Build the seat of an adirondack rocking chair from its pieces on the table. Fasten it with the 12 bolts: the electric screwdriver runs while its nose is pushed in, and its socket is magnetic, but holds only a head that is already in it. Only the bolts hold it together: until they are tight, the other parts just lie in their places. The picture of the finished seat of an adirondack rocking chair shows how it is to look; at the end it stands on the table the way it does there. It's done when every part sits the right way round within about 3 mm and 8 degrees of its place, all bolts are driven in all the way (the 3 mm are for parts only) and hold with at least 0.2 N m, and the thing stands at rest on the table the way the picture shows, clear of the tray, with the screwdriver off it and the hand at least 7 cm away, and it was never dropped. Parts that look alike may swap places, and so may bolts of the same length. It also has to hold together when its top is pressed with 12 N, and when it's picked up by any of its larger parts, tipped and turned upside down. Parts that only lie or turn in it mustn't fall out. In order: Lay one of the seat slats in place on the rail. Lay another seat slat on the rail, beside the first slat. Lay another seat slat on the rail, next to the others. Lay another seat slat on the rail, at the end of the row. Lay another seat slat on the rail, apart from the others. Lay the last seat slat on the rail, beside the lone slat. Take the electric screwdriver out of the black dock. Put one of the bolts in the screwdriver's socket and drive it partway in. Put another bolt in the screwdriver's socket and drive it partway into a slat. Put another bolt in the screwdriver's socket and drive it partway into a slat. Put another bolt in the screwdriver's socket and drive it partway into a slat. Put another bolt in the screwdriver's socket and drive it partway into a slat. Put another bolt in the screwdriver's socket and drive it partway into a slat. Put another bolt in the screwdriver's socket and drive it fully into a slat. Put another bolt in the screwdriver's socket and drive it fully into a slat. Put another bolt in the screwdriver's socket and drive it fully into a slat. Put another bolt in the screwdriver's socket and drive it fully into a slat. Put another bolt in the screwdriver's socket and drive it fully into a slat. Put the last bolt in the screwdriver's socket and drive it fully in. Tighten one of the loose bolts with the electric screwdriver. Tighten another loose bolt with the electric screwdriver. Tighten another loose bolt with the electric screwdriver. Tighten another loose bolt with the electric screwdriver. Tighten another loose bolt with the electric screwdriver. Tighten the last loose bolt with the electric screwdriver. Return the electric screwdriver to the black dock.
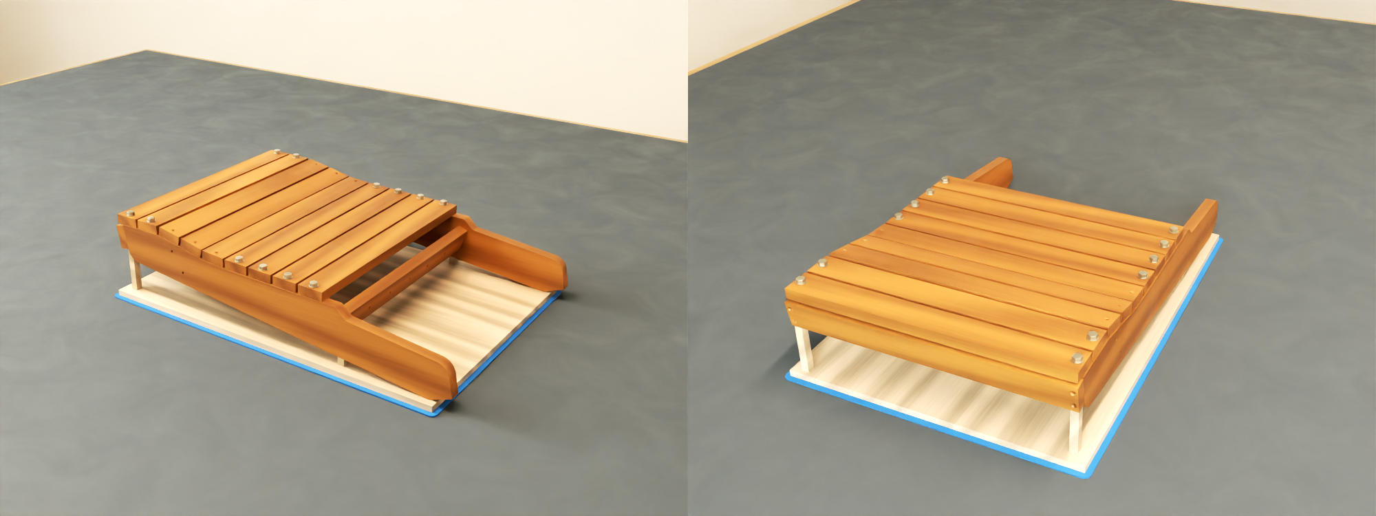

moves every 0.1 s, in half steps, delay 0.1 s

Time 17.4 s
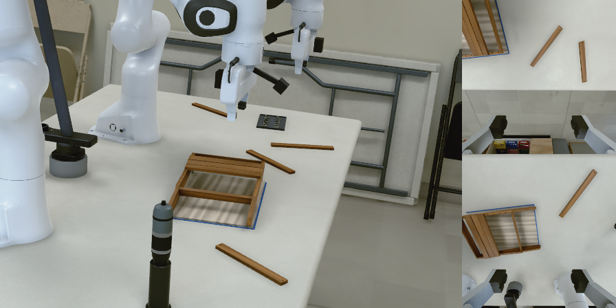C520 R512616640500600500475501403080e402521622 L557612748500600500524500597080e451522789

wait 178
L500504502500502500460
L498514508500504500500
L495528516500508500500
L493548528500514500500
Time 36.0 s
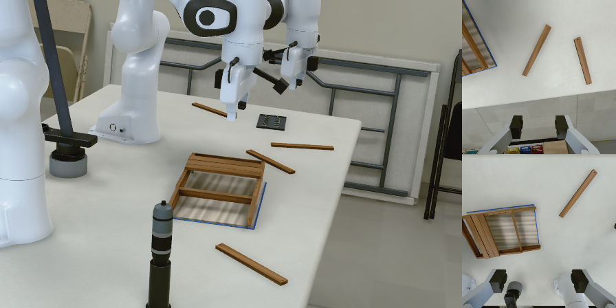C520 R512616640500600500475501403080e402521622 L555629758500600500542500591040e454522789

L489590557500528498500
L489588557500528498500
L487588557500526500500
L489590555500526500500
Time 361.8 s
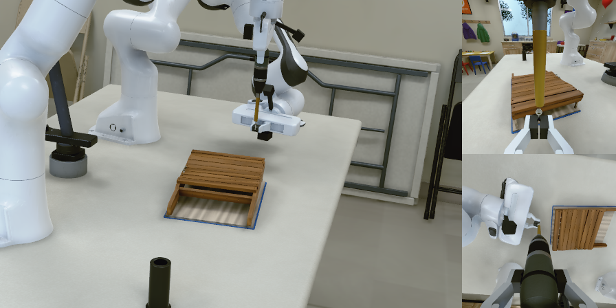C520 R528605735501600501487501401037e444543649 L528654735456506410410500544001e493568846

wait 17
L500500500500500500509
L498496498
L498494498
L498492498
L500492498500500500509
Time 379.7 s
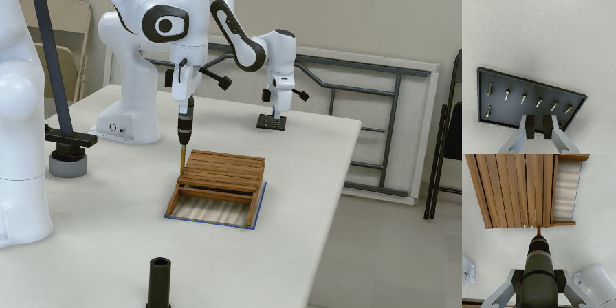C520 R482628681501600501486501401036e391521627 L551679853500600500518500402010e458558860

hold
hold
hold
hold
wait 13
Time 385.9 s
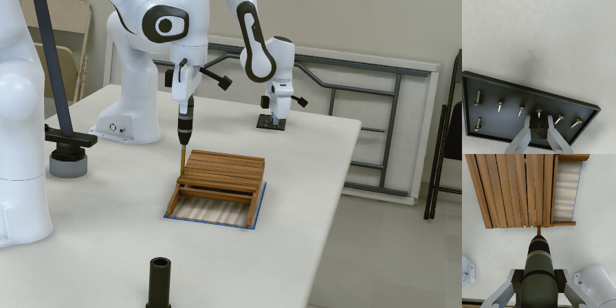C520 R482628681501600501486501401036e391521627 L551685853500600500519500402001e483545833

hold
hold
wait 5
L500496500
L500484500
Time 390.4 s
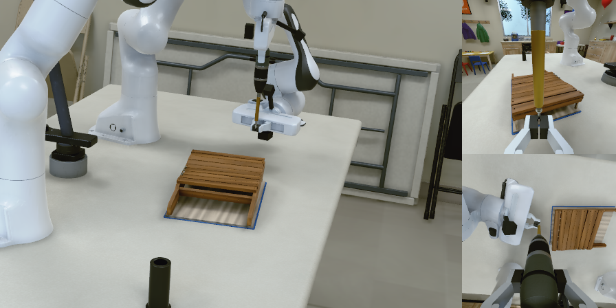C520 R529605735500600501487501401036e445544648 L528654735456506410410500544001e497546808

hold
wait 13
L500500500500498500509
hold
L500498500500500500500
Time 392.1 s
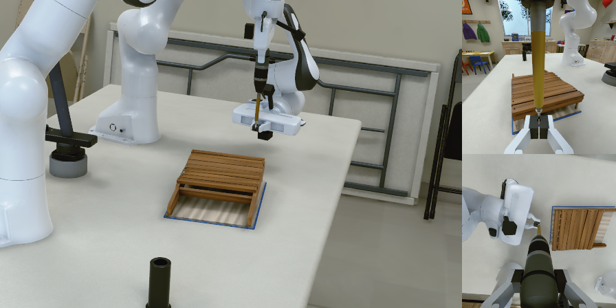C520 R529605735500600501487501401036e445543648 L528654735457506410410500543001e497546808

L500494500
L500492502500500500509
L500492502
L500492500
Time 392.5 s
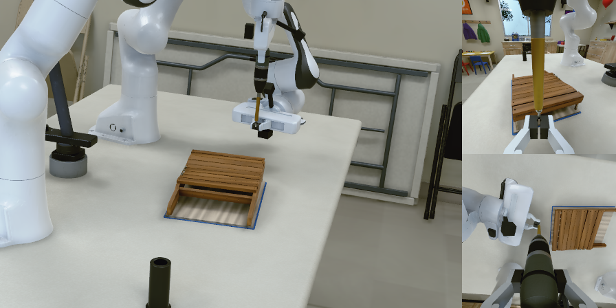C520 R529605735500600501487501401036e445543648 L528652735457507410410500543002e496545808

L500490498
L500488498500500500509
L500488500
R500502498 L500490502
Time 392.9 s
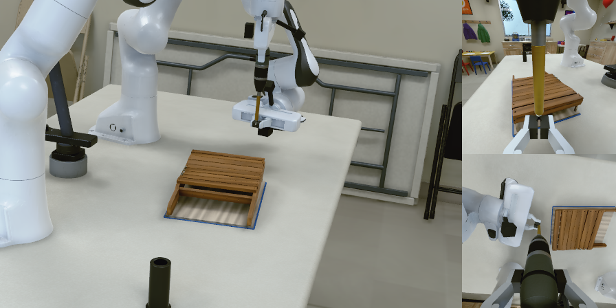C520 R529604735501600501487501401036e445543648 L528650735457507410410500543003e495544808

L500490502
hold
L500500500
L498504498
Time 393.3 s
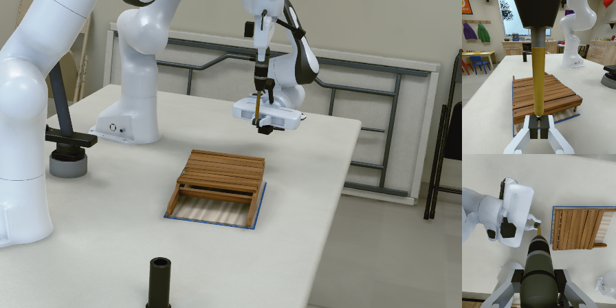C520 R529604735501600502487502401036e444543648 L528649735457507410410500543003e494543807

L498504500
hold
hold
hold
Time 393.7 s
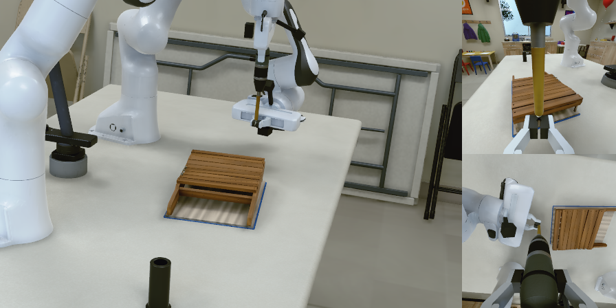C520 R528604735500600502487502401036e445543648 L528650735457507410410499543003e495544808

L500498500
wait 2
L500496500
L502492502
L502492502
L500492502
hold
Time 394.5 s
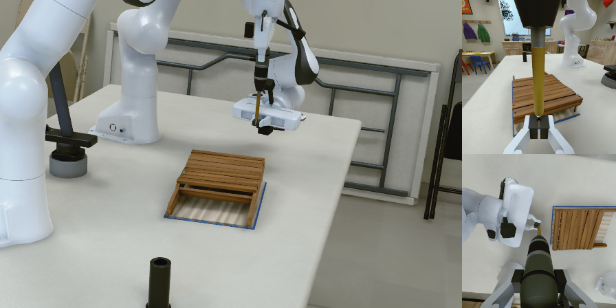C520 R529604735501600502487502401036e445543648 L528650735457507410410500543002e494543807

hold
L500500502
L500504502
hold
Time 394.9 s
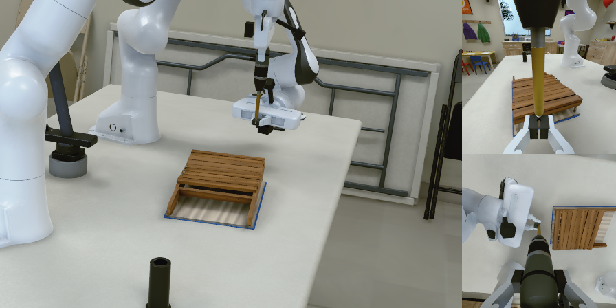C520 R529604735500600502487502401036e445543648 L528650735457507410410500543002e494543808

hold
hold
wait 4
L500496502
L500494502
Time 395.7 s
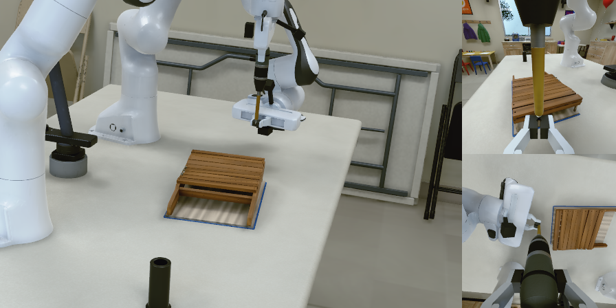C520 R529604735500600502487502401036e445543648 L528650735457507410410500543002e494543808

L502492502
L502492502
hold
L500496502
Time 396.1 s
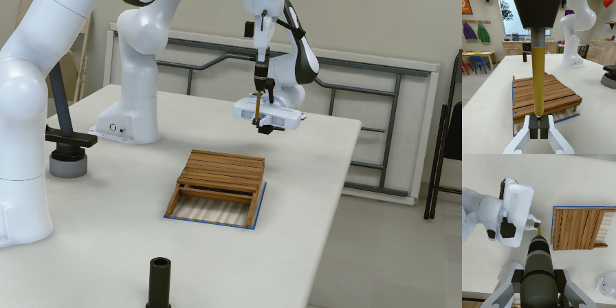C520 R529604735501600502487502401036e444543648 L528649735457507410410500543002e494543808

L500500502
L500504502
L500504502
hold
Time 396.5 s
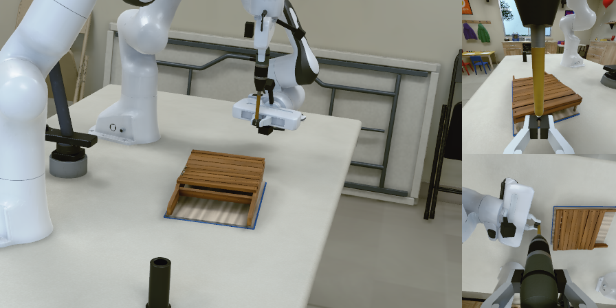C520 R529604735501600502487502401036e444543648 L528650735457507410410500543002e494543808

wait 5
L500502500
L500508500
L500510504
L502508508
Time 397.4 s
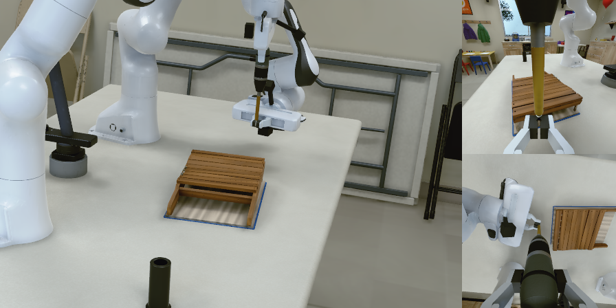C520 R529605735500600502487502401036e445543648 L528651735457507410410500543002e495544808

L502508506
L502508504
hold
hold
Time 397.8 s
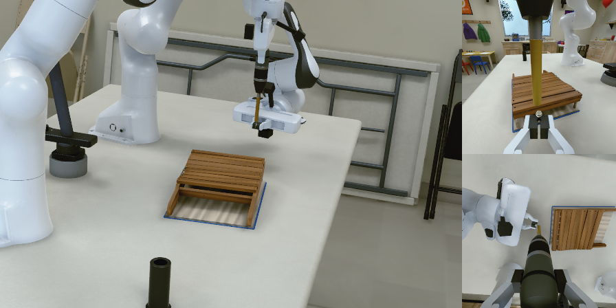C520 R529605735500600500486501401036e445543648 L529653737457506410410500543002e496545809

hold
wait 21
L498498494
L495496488
L497494488
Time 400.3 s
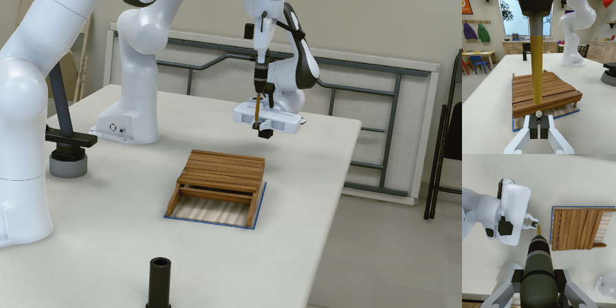C520 R529605735500600501487501401036e445543648 L529653736457507410410500543002e496545809

L500494494
L500492498
L500490498
L500490500
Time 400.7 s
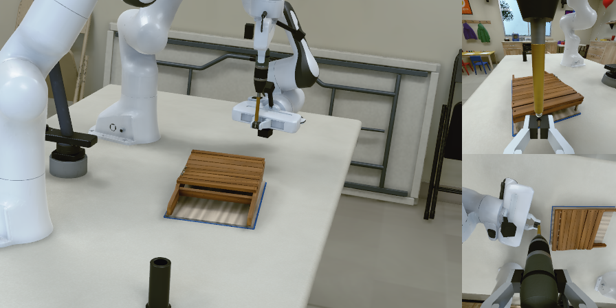C520 R528605735500600501487501401036e445543648 L528651734457507410410500543002e495544808

L500492502
L500490502
L500488500
hold
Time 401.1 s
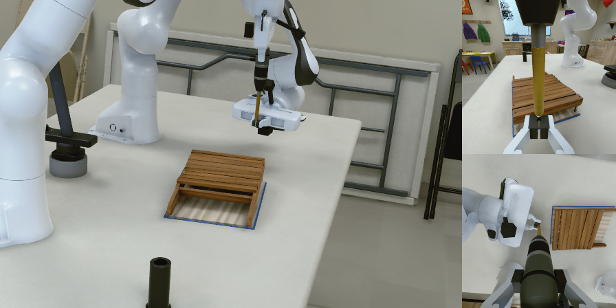C520 R528604735501600501487501401036e445543648 L528650735457507410410500543002e494543807

hold
L500500500
L500504500
L498504500
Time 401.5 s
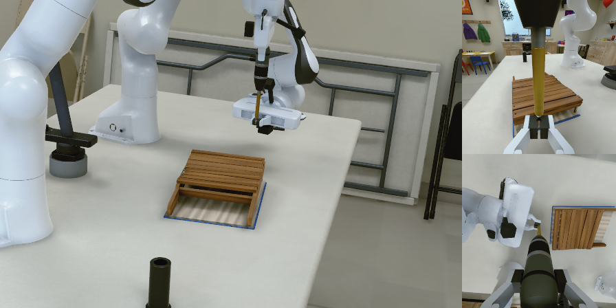C520 R529604735501600501487501401036e445543648 L528649735457507410410500543002e494543807

hold
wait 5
L500496500
L500494500
L500492502
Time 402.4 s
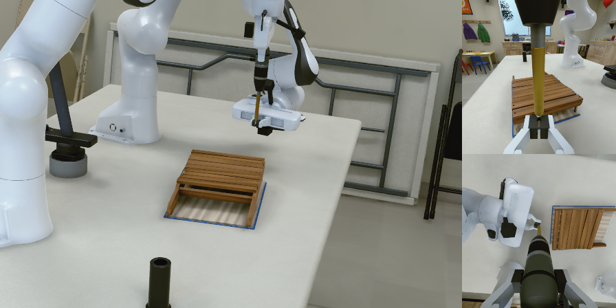C520 R528604735500600501487501401036e445543648 L528650735457507410410500543002e494543807

L500492502
hold
hold
L500500500
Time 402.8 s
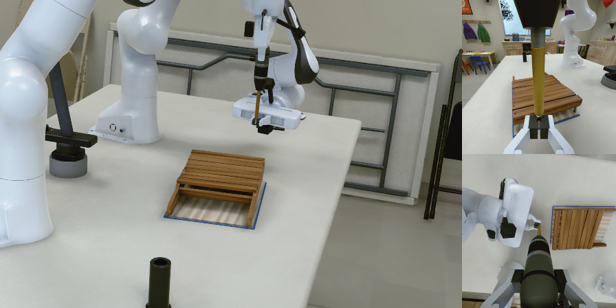C520 R528604735500600501487501401036e445543648 L528649735457507410410500543002e494543807

L500504500
L500504500
hold
hold
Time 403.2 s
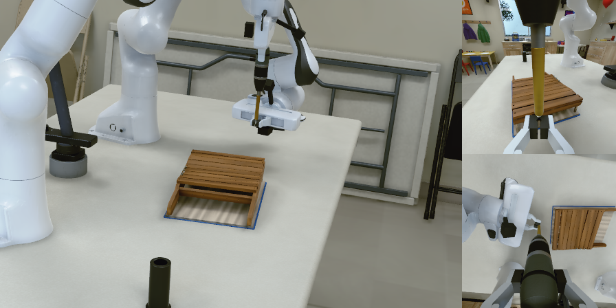C520 R528604735500600501487501401036e445543648 L528650735457507410410500543002e494543807

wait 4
L500496500
L500494502
L500492502
L500492502
L502492500
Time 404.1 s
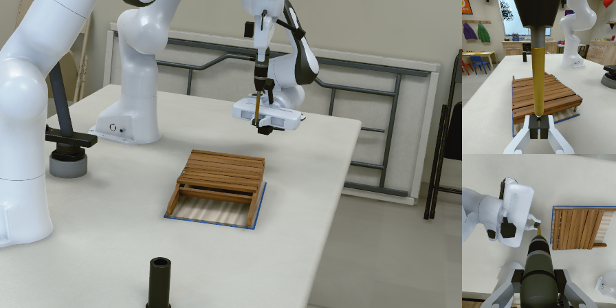C520 R528604735500600502487502401036e445543648 L528649735457507410410500543002e494543807

hold
L500498500
L498504500
L500504500
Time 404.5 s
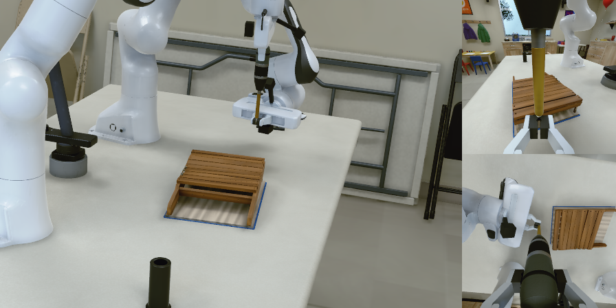C520 R529604735501600502487502401036e444543648 L528649735457507410410500543002e494543807

hold
L500498502
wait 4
L500500500
L500504500
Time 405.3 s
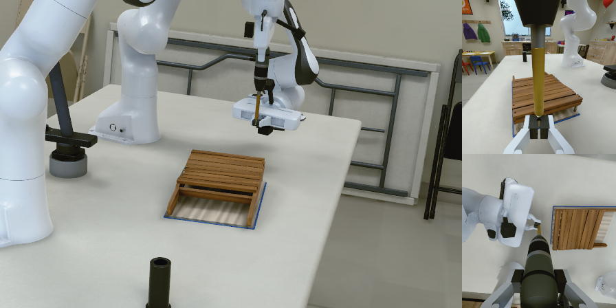C520 R528604735501600502487502401036e445543648 L528650735457507410410500543002e494543807

L500508500
L502510504
L502508506
L502508506
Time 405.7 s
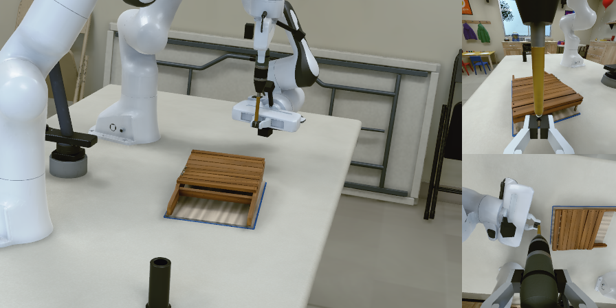C520 R529605735500600501486501401036e445543648 L528651735457506410410500543002e496544808

hold
hold
hold
hold
hold
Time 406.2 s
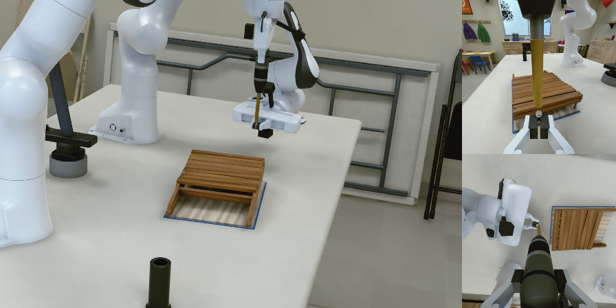C520 R529605735500600501487501401036e445543648 L528652736457507410410500543002e496545808

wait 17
L498498496
L498498492
L498496494
L500494498
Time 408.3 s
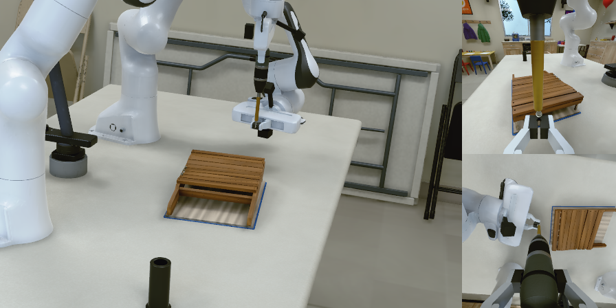C520 R529605735500600501487501401036e445543648 L528652735457507410410500543002e496545808

L500492500
L500492500
L500492500
L500492500
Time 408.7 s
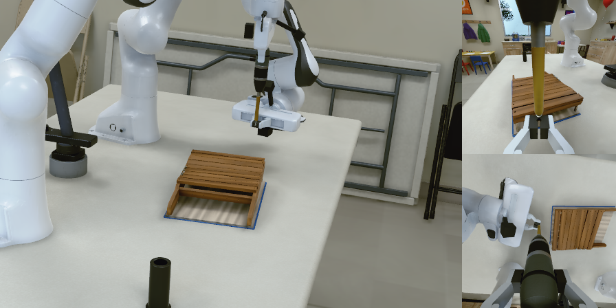C520 R528604735500600501487501401036e445543648 L528651735457507410410500543002e495544807

L500490500
L500490500
hold
hold
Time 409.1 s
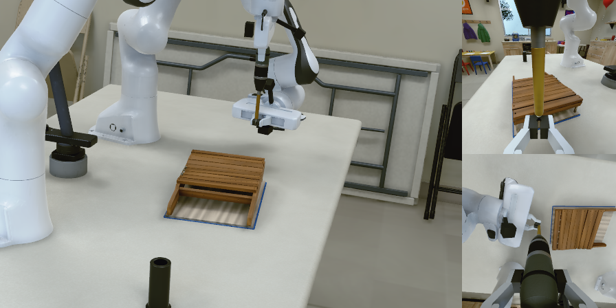C520 R528604735500600501487501401036e445543648 L528649735457507410410500543002e494543807

L500500500
L500504500
L500504500
hold
hold
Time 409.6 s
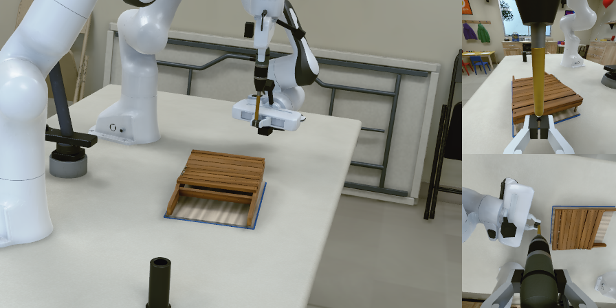C520 R528604735500600501487501401036e445543648 L528650735457507410410500543002e495543807

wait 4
L500494502
L500492502
L500492502
L500492500
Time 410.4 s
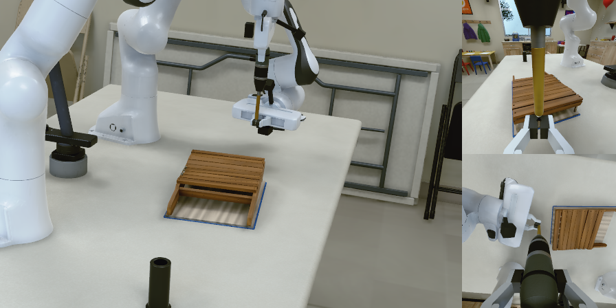C520 R529604735501600501487502401036e445543648 L528650735457507410410500543002e494543807

L500494500
L500498500
L500504500
L500506500
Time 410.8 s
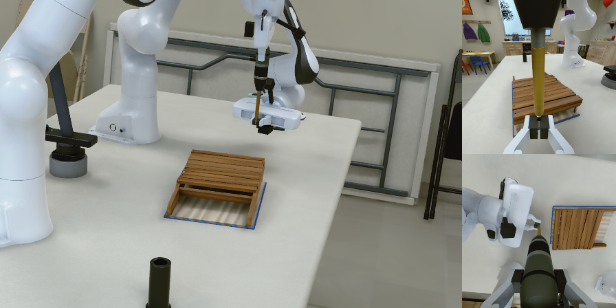C520 R529604735500600501487502401036e445543648 L528649735457507410410500543002e494543807

hold
hold
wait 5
L500496502
L500492502
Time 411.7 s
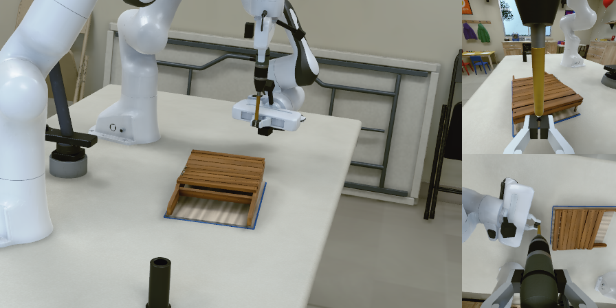C520 R529604735500600501487501401036e445543648 L528650735457507410410500543002e495543807

L500492502
L500492502
hold
L500496500
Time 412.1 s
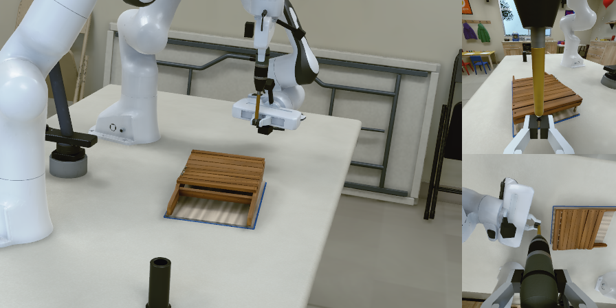C520 R528604735500600502487502401036e445543648 L528649735457507410410499543002e494543807

L500502500
L500504500
L500502500
hold
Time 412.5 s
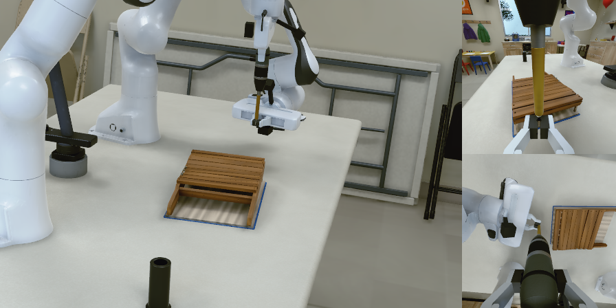C520 R528604735500600502487502401036e445543648 L528650735457507410410500543002e494543807

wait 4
L500500502
L500504500
L500508502
L502510504
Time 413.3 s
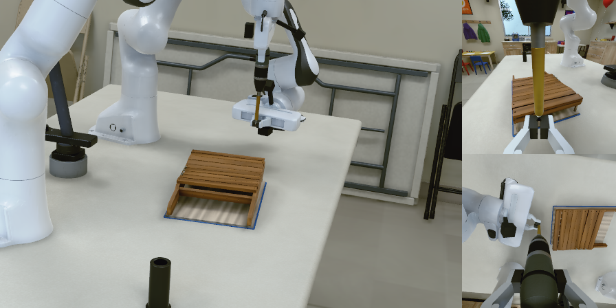C520 R528605735500600502487502401036e445543648 L528651735457507410410500543002e495544807

L502508506
L502508506
hold
hold
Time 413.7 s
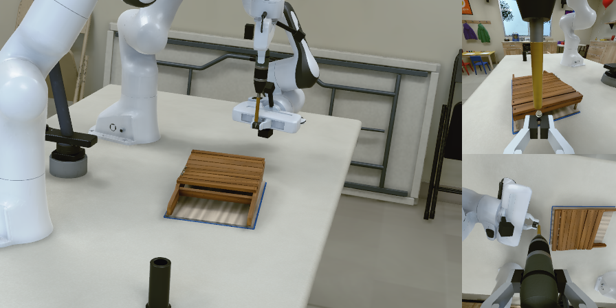C520 R528605735500600501486501401036e445543648 L528652736457507410410500543002e496545808

hold
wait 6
R500496500
R500490500
R498486500
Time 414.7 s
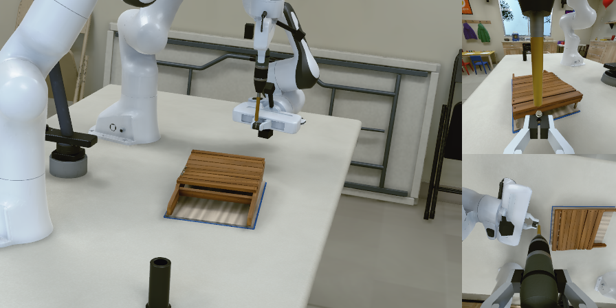C520 R529605735500600501487501401036e445543648 L529653736457507410410500543002e496545808

R498482500
R498482500
R500478498
R493480486 L502500506
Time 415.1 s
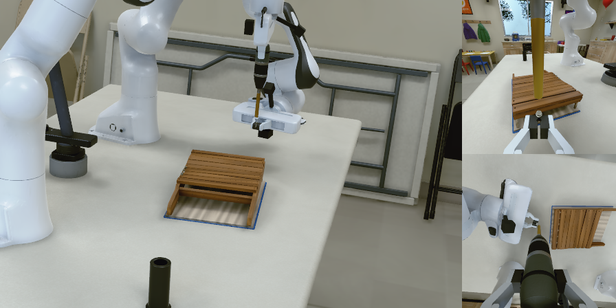C520 R528602735501600501487501401036e444543648 L529653736457507410410500543002e496545808

R482488463 L507502516
R473498435 L514502535500502492500
R468506416 L521506557497502478500
R463510406 L526510573496506456500
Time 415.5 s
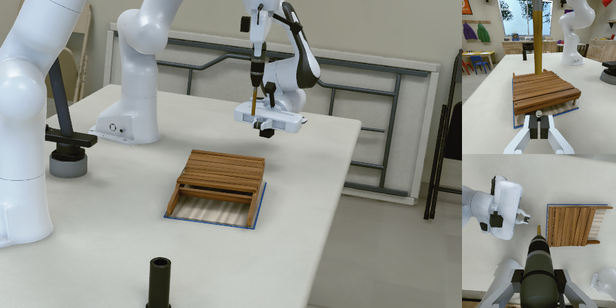C520 R525600727501600501487501401036e438537643 L530653740456507410410502544002e496545809

R461510404 L520518577494510432500e479488521
R461510402 L514520577494516416500
R461512402 L510522578493520412500
R463514404 L512520577496526414500
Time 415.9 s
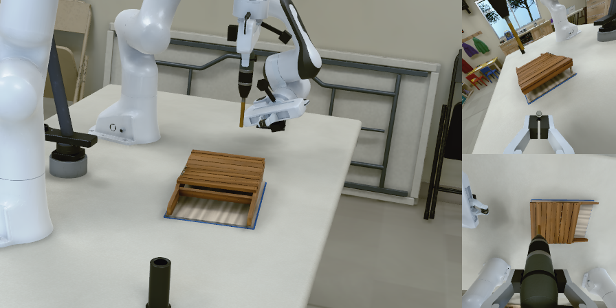C520 R516603707501600501487502401036e423527634 L534656756457523412425545548002e492543814

R465512410 L514520579496530416500
R468508422 L514520579496536418500
R475506439 L514522579496540420500
R484508463 L514522579498544422500
